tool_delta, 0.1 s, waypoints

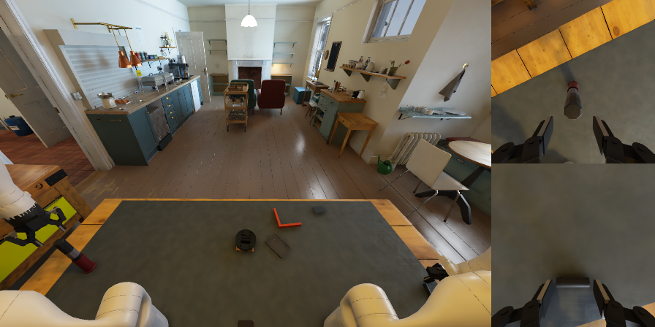R 773 808 254, -16 99 5, 30 0 95, 58. L -729 568 346, 0 100 0, 43 0 91, 57. Camera 843, 0 58 82, 100 0 0

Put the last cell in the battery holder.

R500500503500499500500 L500500500500500500500
